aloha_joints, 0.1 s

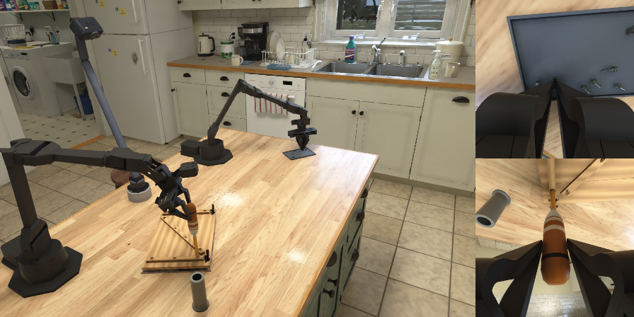R joints 31 5 94 0 50 1, 476 -220 202, 44 26 -86, -51 86 0, 31. L joints -35 32 84 1 64 99, 456 742 15, 1 -1 -100, -71 -70 0, 2. Camera 1051 -849 784, -48 76 -44, 86 51 -5
[-0.607, 0.563, 1.461, 0.015, 1.115, 1.732, 0.03, 0.543, 0.082, 1.642, -0.003, 0.876, 0.010, 0.47]

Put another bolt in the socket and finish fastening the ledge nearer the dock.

[-0.607, 0.563, 1.461, 0.015, 1.115, 1.732, 0.01, 0.543, 0.082, 1.648, -0.003, 0.869, 0.010, 0.40]
